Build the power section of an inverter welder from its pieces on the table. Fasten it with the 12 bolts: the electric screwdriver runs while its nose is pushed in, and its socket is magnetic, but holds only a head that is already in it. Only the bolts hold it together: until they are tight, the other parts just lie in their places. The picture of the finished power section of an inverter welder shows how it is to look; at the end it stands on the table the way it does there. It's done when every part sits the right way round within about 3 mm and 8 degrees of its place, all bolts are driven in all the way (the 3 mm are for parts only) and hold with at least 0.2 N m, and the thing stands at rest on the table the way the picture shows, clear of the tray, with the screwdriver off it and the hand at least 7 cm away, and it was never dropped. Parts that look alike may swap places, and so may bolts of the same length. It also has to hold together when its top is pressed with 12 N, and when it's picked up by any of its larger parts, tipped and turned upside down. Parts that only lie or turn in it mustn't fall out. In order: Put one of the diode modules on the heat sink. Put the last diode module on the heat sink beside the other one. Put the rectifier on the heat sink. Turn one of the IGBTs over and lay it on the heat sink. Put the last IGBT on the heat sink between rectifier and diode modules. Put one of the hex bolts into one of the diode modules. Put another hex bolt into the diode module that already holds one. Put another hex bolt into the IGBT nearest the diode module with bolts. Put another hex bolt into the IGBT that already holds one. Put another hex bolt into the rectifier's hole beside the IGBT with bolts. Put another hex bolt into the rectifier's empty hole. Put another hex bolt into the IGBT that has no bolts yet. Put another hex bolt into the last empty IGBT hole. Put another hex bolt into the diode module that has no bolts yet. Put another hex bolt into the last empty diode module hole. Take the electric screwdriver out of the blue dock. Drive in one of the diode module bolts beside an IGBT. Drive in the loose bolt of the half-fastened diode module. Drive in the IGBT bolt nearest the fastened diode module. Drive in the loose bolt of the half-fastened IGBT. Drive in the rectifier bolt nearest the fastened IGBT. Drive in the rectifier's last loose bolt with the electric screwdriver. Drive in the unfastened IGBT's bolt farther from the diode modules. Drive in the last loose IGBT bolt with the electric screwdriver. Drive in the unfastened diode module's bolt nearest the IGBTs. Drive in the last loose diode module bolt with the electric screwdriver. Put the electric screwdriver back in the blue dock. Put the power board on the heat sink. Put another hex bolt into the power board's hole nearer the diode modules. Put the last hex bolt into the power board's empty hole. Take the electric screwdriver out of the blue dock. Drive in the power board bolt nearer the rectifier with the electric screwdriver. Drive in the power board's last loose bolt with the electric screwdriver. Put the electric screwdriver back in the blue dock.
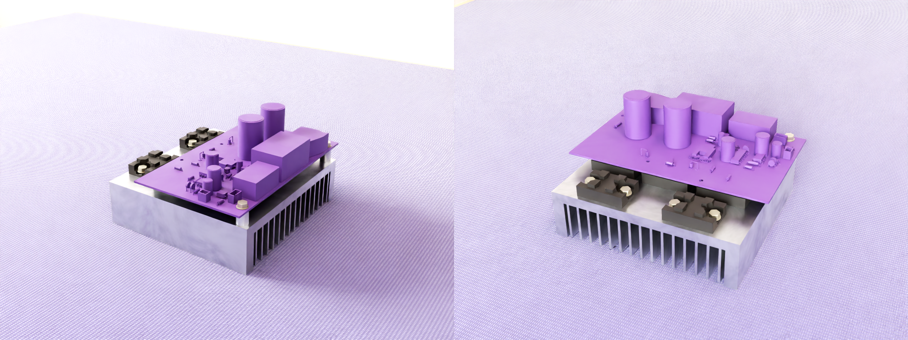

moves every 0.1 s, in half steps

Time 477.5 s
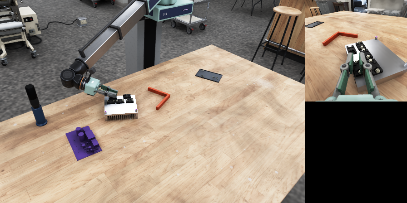C537 R459660475596525488487500401013e415639503

hold
hold
hold
hold
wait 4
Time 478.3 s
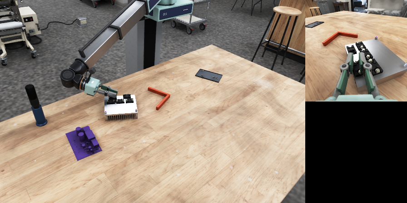C537 R459660475596525488487500401013e415639503

hold
hold
hold
hold
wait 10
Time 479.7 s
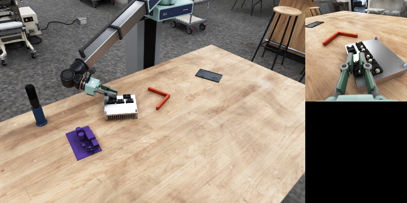C537 R459660475596525488487500401013e415639503

hold
hold
hold
hold
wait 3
